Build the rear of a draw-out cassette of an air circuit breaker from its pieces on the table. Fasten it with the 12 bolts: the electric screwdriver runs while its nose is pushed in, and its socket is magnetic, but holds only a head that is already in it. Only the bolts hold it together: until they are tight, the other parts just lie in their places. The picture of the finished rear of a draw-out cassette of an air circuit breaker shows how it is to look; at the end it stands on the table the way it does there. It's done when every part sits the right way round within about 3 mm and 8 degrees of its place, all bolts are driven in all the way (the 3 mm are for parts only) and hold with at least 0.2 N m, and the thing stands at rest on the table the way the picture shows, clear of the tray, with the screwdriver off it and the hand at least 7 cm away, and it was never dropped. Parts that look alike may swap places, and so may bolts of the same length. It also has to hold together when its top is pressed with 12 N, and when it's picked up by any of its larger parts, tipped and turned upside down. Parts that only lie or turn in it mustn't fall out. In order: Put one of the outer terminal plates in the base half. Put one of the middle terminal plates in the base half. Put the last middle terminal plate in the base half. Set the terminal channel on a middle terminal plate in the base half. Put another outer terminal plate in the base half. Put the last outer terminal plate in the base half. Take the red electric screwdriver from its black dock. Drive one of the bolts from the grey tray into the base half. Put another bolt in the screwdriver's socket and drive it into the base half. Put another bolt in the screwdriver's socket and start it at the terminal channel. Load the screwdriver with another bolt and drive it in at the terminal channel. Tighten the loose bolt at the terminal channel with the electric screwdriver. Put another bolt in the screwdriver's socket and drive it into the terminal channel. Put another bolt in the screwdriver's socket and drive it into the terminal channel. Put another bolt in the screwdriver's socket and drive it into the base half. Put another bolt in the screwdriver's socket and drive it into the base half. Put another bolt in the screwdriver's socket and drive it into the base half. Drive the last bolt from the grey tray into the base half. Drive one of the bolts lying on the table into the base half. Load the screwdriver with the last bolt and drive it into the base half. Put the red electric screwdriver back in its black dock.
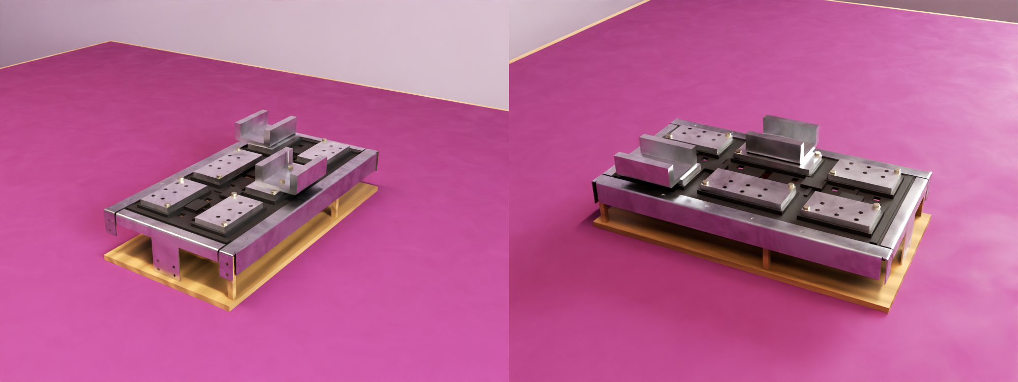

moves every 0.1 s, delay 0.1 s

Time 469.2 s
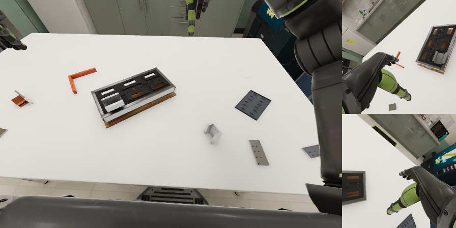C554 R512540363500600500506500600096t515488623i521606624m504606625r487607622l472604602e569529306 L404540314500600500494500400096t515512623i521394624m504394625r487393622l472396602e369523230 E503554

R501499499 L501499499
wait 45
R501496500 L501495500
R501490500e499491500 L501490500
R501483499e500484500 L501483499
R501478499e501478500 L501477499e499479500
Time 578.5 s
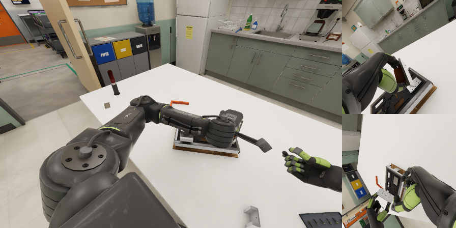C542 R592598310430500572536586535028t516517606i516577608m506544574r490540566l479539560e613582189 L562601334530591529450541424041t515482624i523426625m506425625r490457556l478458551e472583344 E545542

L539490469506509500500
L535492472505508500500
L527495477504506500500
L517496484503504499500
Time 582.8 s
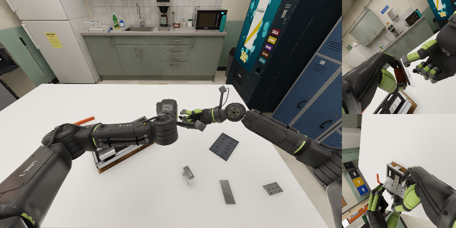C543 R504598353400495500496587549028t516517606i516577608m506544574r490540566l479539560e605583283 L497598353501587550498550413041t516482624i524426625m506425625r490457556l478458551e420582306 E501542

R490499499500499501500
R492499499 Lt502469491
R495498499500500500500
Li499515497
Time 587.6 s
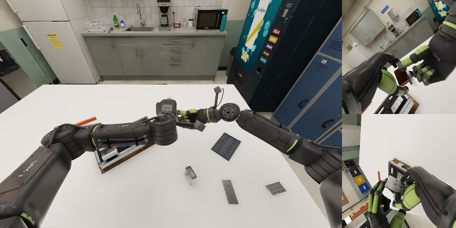C543 R499598353400493499494588548017t516526606i517570606m506545563r490543556l478542551e601585286 L496598353501587550498550413066t515494624i524412625m507412625r490459566l479461559e419582306 E501542

B500551500
B500557500
B500562499
B500564499
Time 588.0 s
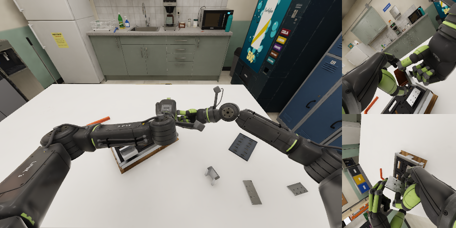C543 R500598353400494499494588548017t516526606i517570606m506545563r490543556l478542551e605584286 L497598353501587550498550413066t515494624i524412625m507412625r490459566l479461559e423582306 E501542

B501564500
B501562500
L500499500 B500558500
B500552500
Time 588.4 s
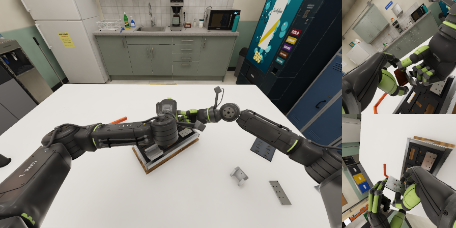C543 R500598353400494499494588548017t516526606i517570606m506545563r490543556l478542551e606585285 L497598353501587550498550413066t515494624i524412625m507412625r490459566l479461559e424582306 E501542

B500544500
Rt503518493 B500534499
B500522500
B500511500
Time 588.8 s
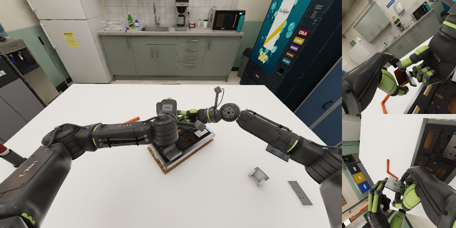C543 R501598353400494499495588548017t516526606i517570606m506545563r490543556l478542551e604585285 L498598353502587550498550413066t515494624i524412625m507412625r490459566l479461559e422582306 E501542

hold
hold
Ri503482493
hold
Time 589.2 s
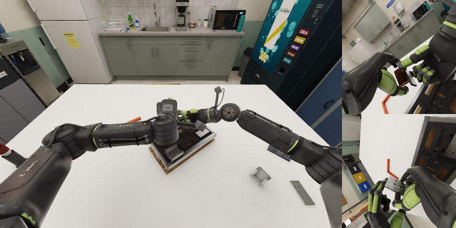C543 R500598353400494499494588548017t516526606i517570606m506545563r490543556l478542551e602585285 L497598353501587550498550413066t515494624i524412625m507412625r490459566l479461559e420582306 E501542

hold
hold
Ri504481492
hold
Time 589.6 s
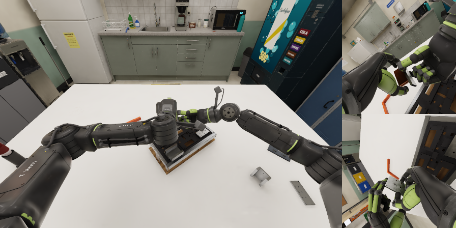C543 R500598353400494499494588548017t516526605i517571607m506545563r490543556l478542551e602585285 L497598353501587550498550413066t515494624i524412625m507412625r490459566l479461559e420582306 E501542

hold
hold
R499499499i501481491
hold
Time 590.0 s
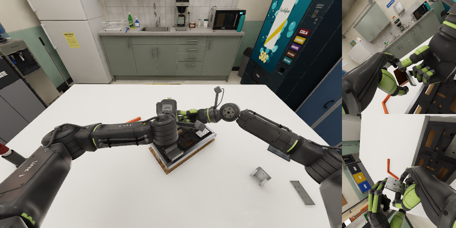C543 R500598353400494499494588548016t516526605i519571607m506545563r490543556l478542551e602585285 L497598353501587550498550413066t515494624i524412625m507412625r490459566l479461559e420582306 E501542

hold
hold
hold
hold
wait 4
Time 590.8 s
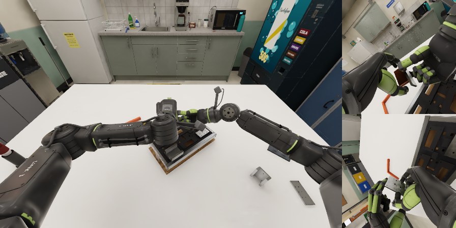C543 R500598353400494499494588548017t516526605i517571607m506545563r490543556l478542551e602585285 L497598353501587550498550413066t515494624i524412625m507412625r490459566l479461559e420582306 E501542

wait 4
L499498498
L497495497
L493491495499500500500
L485487493497501500500
R500498499 L474483492495502501500
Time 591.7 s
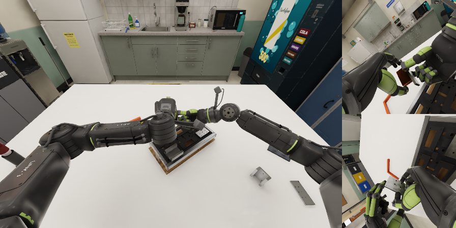C543 R500598353400494499494588548017t516526605i517571607m506545563r490543556l478542551e602585285 L496596352501587549498549413066t515494624i524412625m507412625r490459566l479461559e419581306 E501542

R503498499501499499500 L464483492493502501500
R507499500503498498500t503517494 L456486493491502501500e460486485
R510500501507495495500 L451488494491503502500
R511502502513491491500 L450489495491503502500
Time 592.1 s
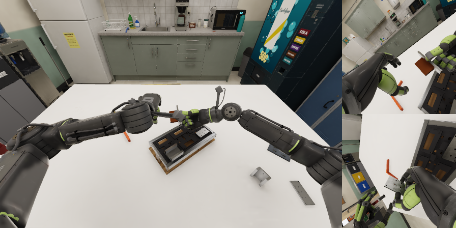C543 R503599353400496497495586551017t516526606i517570607m506545563r490543556l478542551e603585285 L479590349501592539494539408066t515494624i524412625m507412625r490459566l479461559e406577302 E501542

R510503503518488487500 L449490496491502501500
R508502503521485485500 L448491496491502500500
R505502503522483484500 L448492496492503501500e461485465
R502503503522483483500 L448494497492503501500
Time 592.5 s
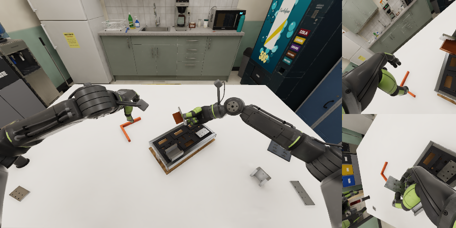C543 R507601354403516482499573569017t517526606i517570607m506545563r490543556l478542551e602583286 L460587347501596528491528404066t515494624i524412625m507412625r490459566l479461559e387572289 E501542

R501504503522483483500 L448494497491502501500
R500503503522483483500 L449494497491503500500
R500504503522483483500 L450494498491503500500
R499505502522483483500 L451495498491503501500
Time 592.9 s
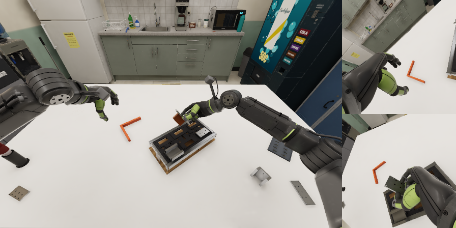C543 R508605356420551468493544589017t517526606i517570607m506545563r490543556l478542551e599580290 L435584346501599513485513402066t515494624i524412625m507412625r490459566l479461559e374566274 E501542

R498506501521482482500t503518493e492488510 L457495497491503501500
R497507501521482481500 L465495497493502500500
R497507501521482481500 L476496498495501500500
R497509500520483481500 L488497499
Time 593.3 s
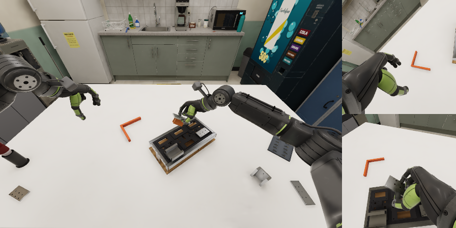C543 R508610357448580471476519595017t517526606i517570607m506545563r490543556l478542551e596575295 L417582345501600502482502402066t515494624i524412625m507412625r490459566l479461559e369562265 E501542

R497511500519483481500 L496497499499500501500
R497513500518482480500t502518493
R497514500517483481500
R497515499516486483500
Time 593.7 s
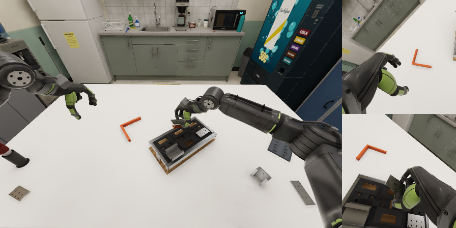C543 R507616358480597486454503589017t517526606i517570607m506545563r490543556l478542551e592573298 L415582345500600500482500402066t515494624i524412625m507412625r490459566l479461559e369562264 E501542

R498514498512489487500
R499509498507493492500
R500504499504497496500
R501502499502499498500
